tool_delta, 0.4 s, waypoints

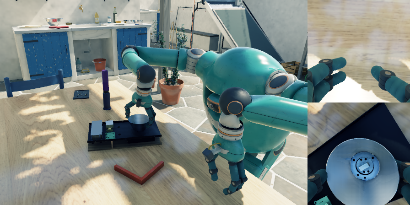R -60 502 973, -15 96 22, 93 21 -32, 86, tips 0 -54 145, 12 50 147, -12 49 146. L 191 457 527, 0 100 0, -53 0 85, 36, tips 0 27 146, 12 -26 146, -12 -26 146. Base. Camera 590, 1 39 92, 100 -1 0

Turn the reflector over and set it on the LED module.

R500500503500500500503t500498500i500502500m500502500 L500500500500500500501t500500500i500500500m500500500
